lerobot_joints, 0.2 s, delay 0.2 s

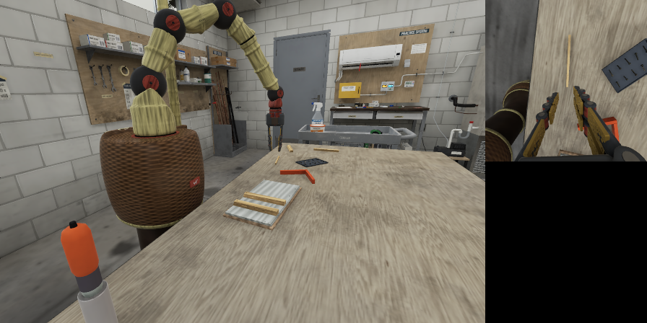R joints -53 27 35 84 0 34 129, 382 479 862, 0 1 -100, 97 23 0, 33. Torso joints 261. Base. Camera 720 -636 1141, -41 86 -29, 91 42 -3
{"j1.pos": -53.5, "j2.pos": 27.2, "j3.pos": 34.7, "j4.pos": 83.6, "j5.pos": 0.4, "j6.pos": 34.0, "j7.pos": 129.5, "grip.pos": 25, "t1.pos": 260.7, "forward.pos": 0.0, "left.pos": 0.0, "turn_left.pos": 0.0}

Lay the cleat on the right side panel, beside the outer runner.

{"j1.pos": -57.6, "j2.pos": 34.3, "j3.pos": 32.0, "j4.pos": 75.8, "j5.pos": -0.3, "j6.pos": 37.1, "j7.pos": 138.7, "grip.pos": 25, "t1.pos": 260.7, "forward.pos": 0.0, "left.pos": 0.1, "turn_left.pos": 0.0}
